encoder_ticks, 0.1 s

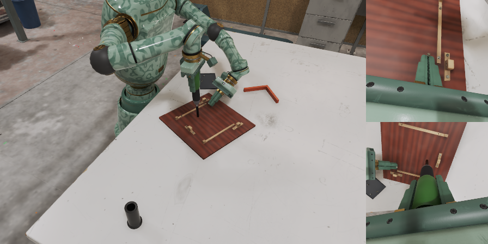R joints 119 64 -90 107 141 -116 83, 500 -317 229, 7 10 -99, 0 -99 -10, 36. L joints 82 -4 -83 47 140 -82 121, 516 -144 27, -38 -63 -67, -86 51 1, 2. Torso joints 215. Base. Camera 815 -1074 792, -32 66 -68, 90 44 0
3404,2781,1024,3264,3647,733,2988,36,2983,2004,1104,2580,3638,1119,3426,2,215,0,0,2048

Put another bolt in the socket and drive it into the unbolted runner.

3398,2801,1067,3347,3633,829,3010,1,2975,2016,1131,2584,3667,1106,3411,0,216,0,0,2048
